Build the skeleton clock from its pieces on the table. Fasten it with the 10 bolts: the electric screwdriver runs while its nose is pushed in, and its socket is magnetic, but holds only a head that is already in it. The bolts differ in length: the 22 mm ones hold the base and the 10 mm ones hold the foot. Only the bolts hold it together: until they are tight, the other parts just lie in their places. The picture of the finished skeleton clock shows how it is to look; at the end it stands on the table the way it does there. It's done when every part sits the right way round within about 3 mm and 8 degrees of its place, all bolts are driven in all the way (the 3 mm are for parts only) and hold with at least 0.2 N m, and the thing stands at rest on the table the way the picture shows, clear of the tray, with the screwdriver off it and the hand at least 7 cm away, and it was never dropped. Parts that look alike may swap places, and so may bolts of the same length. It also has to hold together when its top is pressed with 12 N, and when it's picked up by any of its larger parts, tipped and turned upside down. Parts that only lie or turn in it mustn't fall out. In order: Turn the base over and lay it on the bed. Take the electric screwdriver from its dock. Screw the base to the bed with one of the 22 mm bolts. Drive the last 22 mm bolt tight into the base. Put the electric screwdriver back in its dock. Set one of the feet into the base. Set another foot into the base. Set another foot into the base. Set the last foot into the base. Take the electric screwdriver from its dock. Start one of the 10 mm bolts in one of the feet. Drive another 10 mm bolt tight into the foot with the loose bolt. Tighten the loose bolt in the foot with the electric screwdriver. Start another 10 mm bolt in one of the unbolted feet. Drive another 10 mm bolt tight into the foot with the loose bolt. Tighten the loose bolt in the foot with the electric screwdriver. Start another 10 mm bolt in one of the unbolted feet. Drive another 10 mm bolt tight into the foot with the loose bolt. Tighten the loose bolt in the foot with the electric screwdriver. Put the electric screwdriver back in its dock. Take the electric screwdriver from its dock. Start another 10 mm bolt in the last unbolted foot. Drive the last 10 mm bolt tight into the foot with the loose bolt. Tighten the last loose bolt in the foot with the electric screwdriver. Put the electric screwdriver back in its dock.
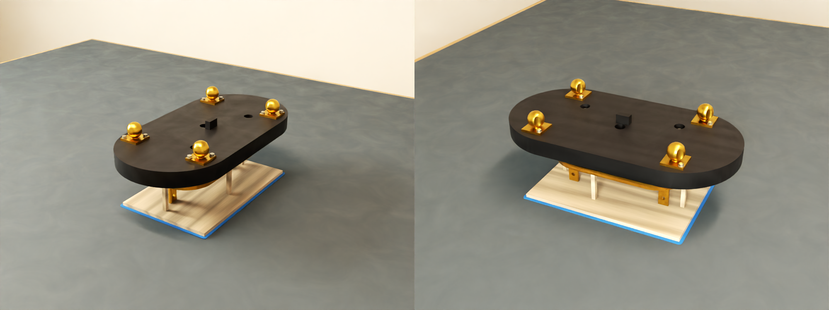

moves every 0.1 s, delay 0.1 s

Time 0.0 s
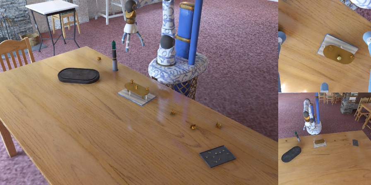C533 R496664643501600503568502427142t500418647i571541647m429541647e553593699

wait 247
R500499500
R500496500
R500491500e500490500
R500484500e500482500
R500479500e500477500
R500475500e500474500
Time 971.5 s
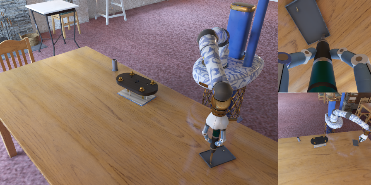C533 R585697452506600499447502415021t500476645i515509646m488507646e586611536

Rt499532481
Rt499532481
Rt499532481m530476473
Rt499532481
Rt499532481
Rt499532481i469477472
Rt499532481
Rt499532481
Rt499532481
Rt499532481
Rt499532481
Rt499532481
Rt499532481
Rt499532481
Rt499532481
Rt499532481
Rt499532481
Rt499532481
R499500499500501500500t499532481
R498500499500503500500t499532481
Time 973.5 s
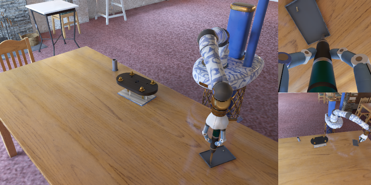C533 R585697452506600499447502415021t500476645i515509646m488507646e586611536

R498500498500505500500t499532481
R497500497499507501500t499532481
R497500496499506501500t499532481
R498500495500504500500t499532481
R500500495500502500500t499532481
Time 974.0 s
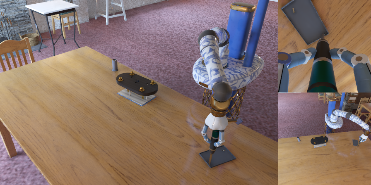C533 R583697451506600498439502421021t500476646i516508646m488507646e586612535

R501501495t499532481
R501501496t499532481
R501500496t499532481
Rt499532481
Rt499532481
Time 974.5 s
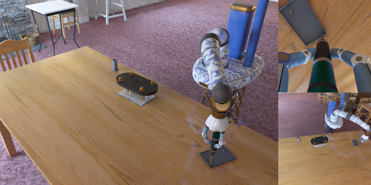C533 R584697449506600499438503422021t500475646i516508646m488507646e588615533

Rt499532481
Rt499532481
Rt499532481
Rt499532481
Rt499532481
Rt499532481
Rt499532481
Rt499532481
Rt499532481
Rt499532481
Rt499532481i469478473
Rt499532481
Rt499532481
Rt499532481
Rt499532481
Rt499532481
Rt499532481
Rt499532481m529476473
Rt499532481
Rt499532481
Rt499532481
Rt499532481
R499500499t499533481
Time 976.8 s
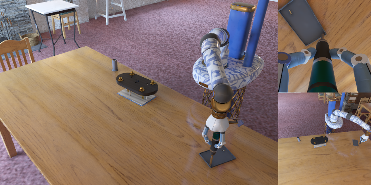C533 R584697449506600499438503422022t500475646i515508646m488507646e588615533

Rt499533481
R499500498t499533481
Rt499533481
R499500499t499533480
Rt499533480
